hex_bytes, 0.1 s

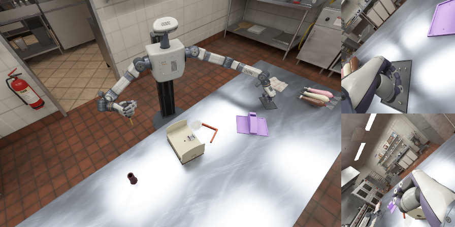R -254 693 698, 93 -2 37, 37 -4 -93, 0, tips 15 31 122, 20 38 121, 4 34 118, -10 38 75, -22 37 73. L 748 1047 1014, 0 100 -1, -61 1 79, 0, tips 17 -39 106, 19 -52 108, 7 -43 71, -10 -40 63, -22 -40 56. Base. Camera 1075, -5 75 66, 100 7 0

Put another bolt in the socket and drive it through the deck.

8667FE85880881480FFFF8008008008008008008008008008008008008008008008708307E68467F6894FFF800800800800800800800800800800800800800800800800800800
